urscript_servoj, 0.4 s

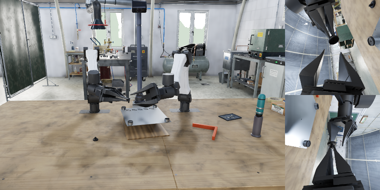R joints 11 -1 135 -34 49 68, 428 -81 192, 60 79 -13, -12 26 96, 8. L joints 27 19 119 -49 58 63, 460 -43 202, 51 -86 3, 42 22 -88, 46. Camera 1451 -45 502, -96 4 -27, 4 100 0
servoj([0.1982, -0.0110, 2.3597, -0.5988, 0.8596, 1.1939]) # right
rq_move(228) # right
servoj([0.4701, 0.3231, 2.0723, -0.8550, 1.0060, 1.0986]) # left
rq_move(100) # left

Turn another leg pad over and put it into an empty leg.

servoj([0.1802, 0.0398, 2.3404, -0.7570, 0.7304, 1.4130]) # right
rq_move(235) # right
servoj([0.4400, 0.2639, 2.2807, -1.1806, 0.9253, 1.2887]) # left
